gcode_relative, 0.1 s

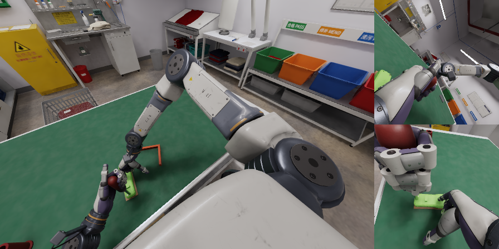R 440 6 61, -42 -4 -91, 49 83 -26, 71, tips 15 -12 123, 16 104 124, 6 43 74, -10 40 66, -21 39 59. L 380 12 209, -9 -98 18, -100 8 -5, 0, tips 66 -96 78, 21 -42 84, 5 -35 77, -11 -32 71, -29 -46 77. Base. Head -39 48. Camera 111 -50 675, 52 -42 -75, -63 -78 0

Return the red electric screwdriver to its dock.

T1 G91 G1 X0.0 Y0.0 Z0.0 A0.0 B0.0 C0.0 S72.2
T2 G91 G1 X0.0 Y-0.3 Z2.2 A-0.1 B-0.2 C0.3 S0.0
